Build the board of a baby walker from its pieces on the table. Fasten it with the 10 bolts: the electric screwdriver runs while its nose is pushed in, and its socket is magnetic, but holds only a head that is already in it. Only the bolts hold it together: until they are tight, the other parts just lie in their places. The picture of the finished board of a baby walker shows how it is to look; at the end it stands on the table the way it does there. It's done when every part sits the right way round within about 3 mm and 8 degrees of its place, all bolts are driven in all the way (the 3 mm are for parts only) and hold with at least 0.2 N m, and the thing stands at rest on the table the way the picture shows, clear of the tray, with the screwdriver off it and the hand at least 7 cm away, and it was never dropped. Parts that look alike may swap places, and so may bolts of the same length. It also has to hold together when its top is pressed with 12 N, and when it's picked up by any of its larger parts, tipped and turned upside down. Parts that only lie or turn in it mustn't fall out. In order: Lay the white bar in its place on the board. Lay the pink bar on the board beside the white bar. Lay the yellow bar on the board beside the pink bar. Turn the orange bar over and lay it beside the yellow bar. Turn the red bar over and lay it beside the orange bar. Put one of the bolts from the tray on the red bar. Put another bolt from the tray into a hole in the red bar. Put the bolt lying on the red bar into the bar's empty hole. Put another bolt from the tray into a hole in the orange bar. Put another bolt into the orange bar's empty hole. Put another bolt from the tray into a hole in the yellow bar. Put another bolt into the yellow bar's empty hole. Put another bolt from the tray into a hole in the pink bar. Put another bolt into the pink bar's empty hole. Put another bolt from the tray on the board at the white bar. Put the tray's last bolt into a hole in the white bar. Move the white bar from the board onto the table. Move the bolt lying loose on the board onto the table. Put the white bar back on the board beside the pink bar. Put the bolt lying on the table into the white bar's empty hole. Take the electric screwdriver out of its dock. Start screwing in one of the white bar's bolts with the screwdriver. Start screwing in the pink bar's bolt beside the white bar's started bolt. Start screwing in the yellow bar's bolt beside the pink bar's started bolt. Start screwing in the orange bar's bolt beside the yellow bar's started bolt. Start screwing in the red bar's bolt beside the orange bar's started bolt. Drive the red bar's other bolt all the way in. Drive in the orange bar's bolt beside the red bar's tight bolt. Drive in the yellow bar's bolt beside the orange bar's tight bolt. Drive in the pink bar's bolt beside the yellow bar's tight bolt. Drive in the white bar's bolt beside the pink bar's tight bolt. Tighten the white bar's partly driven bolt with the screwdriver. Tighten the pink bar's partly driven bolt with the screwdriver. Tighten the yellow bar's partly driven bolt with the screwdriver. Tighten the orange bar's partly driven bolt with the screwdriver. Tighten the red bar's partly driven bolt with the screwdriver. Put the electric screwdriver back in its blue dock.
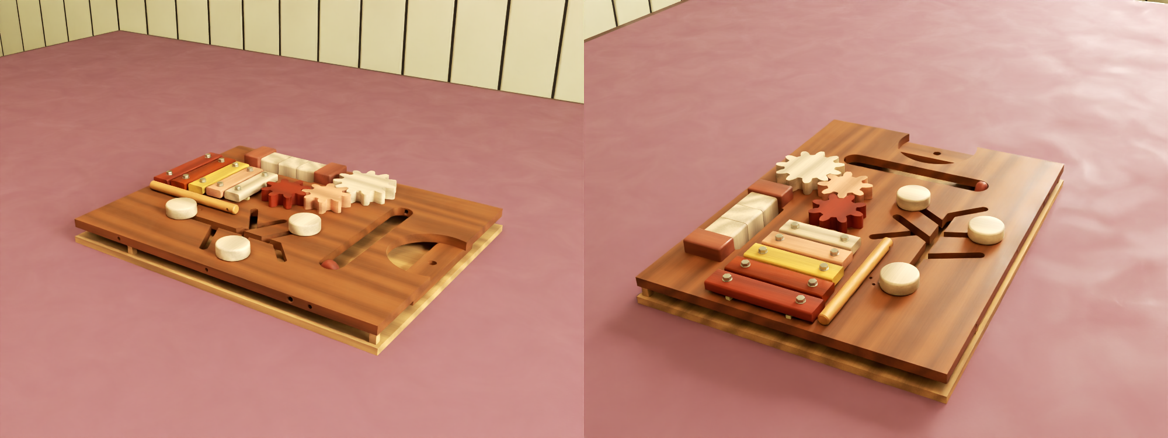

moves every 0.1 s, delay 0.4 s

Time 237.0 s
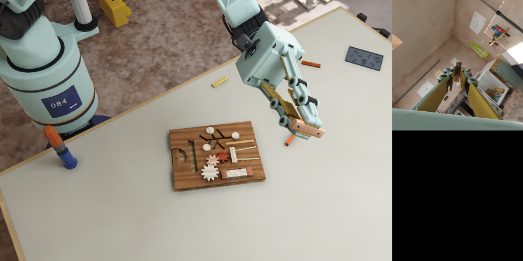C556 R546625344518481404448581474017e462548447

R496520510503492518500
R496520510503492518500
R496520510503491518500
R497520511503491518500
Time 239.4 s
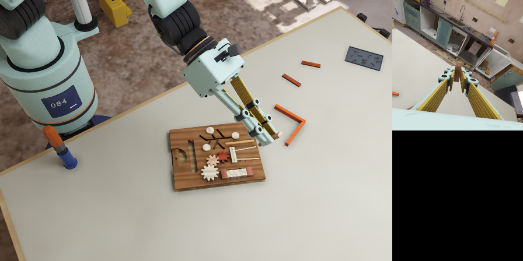C556 R541677371563552442448472419017e435530444

R500520511498485514500
R499520511498485513500
R499520511497485513500
R499520511497485512500
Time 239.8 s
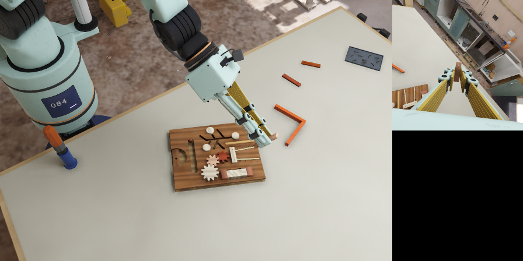C556 R541686376561563452472460413017e435531441

R499520511497485512500
R498520510497485512500
R499521510497484513500
R500520510497484512500
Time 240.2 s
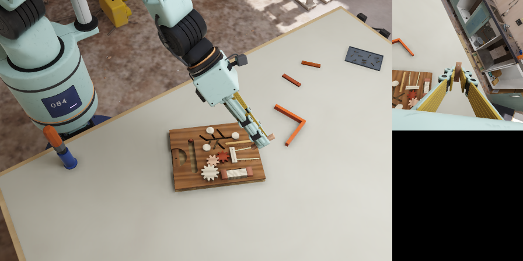C556 R541695380558572461498453412017e437533439

R500520511497484512500
R500520511497484511500
R500520511498484511500
R500519510498484510500
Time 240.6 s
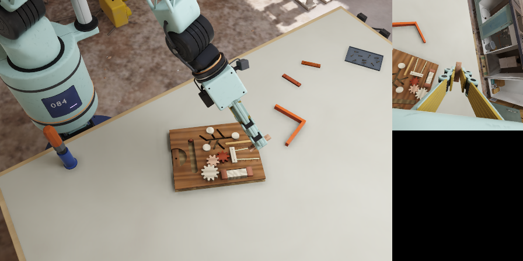C556 R541703385552580469526451417017e441536438

R501519510498484510500
R501520510498483510500
R501520510499483510500
R501521511500483510500
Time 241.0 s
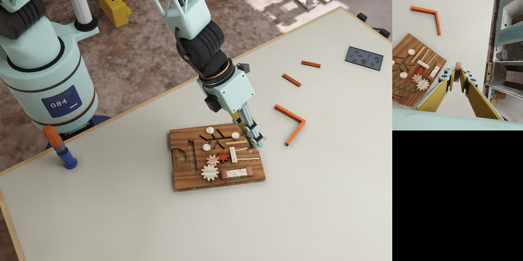C556 R540711388546586475549453426017e446539436

R502519511500483509500
R500519510500482509500
R500520509500482508500
R500520509500483508500
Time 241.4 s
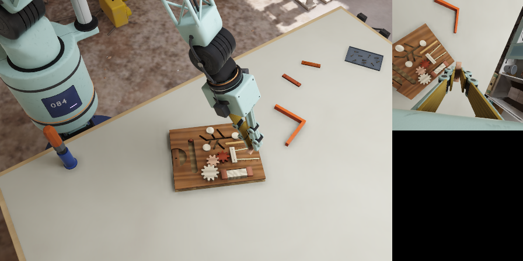C556 R540720393536592483573461445017e451544434

R500521509499483508500
R501522510499483509500
R501524512500483509500
R500527514500483509500
